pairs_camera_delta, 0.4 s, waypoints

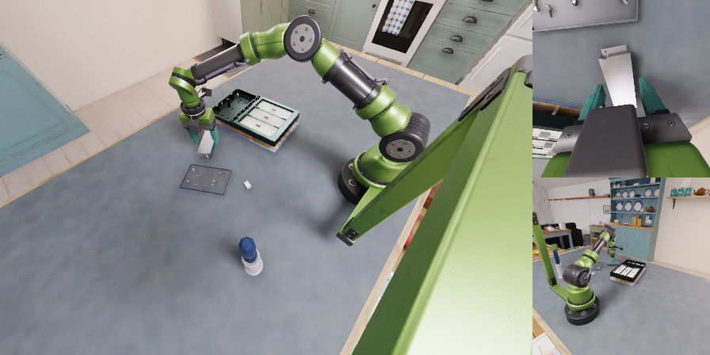R -215 -137 681, 0 52 85, -100 -8 5, 62. Camera 533, 0 -55 -84

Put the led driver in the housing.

position x=+1 y=+2 z=+4 rotation rx=-2.0 ry=-0.3 rz=+0.2 grip=-55
